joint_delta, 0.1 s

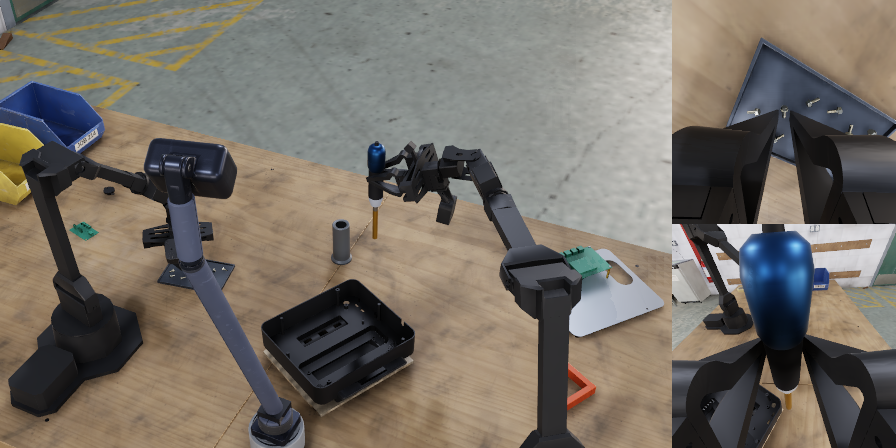R joints 36 18 70 67 62 104, 408 -16 332, -9 94 -34, 100 8 -2, 29. L joints 13 -2 135 0 46 -132, 321 409 20, 0 0 -100, 57 -83 0, 10. Camera -810 -521 1282, 70 34 -63, 42 -91 -2

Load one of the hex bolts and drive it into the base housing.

R500500500500500500496 L499506502501494493499
